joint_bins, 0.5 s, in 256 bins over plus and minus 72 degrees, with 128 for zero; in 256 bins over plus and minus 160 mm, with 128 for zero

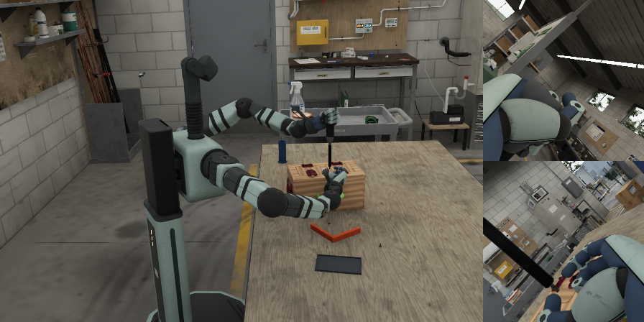R joints 83 89 72 109 -28 -30 1, 484 -278 215, 9 98 16, 100 -9 2, 13, tips 14 21 90, 14 57 91, 6 37 62, -8 34 55. L joints 119 -14 61 70 -33 27 34, 467 -325 435, -27 -91 31, -95 20 -23, 0, tips 33 -54 86, 16 -30 64, 4 -28 61, -8 -26 55. Torso joints 599. Base. Camera -539 -1699 892, 39 85 -34, 90 -43 -5

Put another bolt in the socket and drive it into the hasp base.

131 139 131 129 143 123 119 23 128 131 128 128 125 128 128 128 128 128 128 128 128 131 127 126 129 126 129 0 128 128 128 128 128 128 128 128 128 128 128 128 128 128 128 128
